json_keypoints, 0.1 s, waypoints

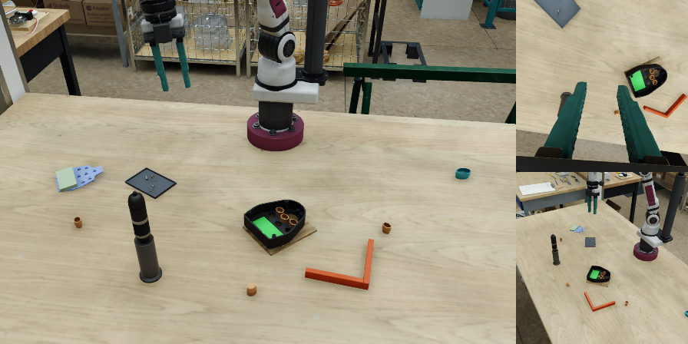R 326 -184 324, 9 14 -99, -25 96 11, 36. Camera 1242 121 795, -79 -11 -60, -14 99 0
{"arm": {"points": [314.9, -200.6, 442.6, 333.2, -210.8, 321.1, 319.0, -156.9, 327.4]}}

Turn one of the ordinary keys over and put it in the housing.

{"arm": {"points": [343.8, -185.5, 406.3, 378.7, -178.1, 288.4, 354.4, -128.5, 297.6]}}
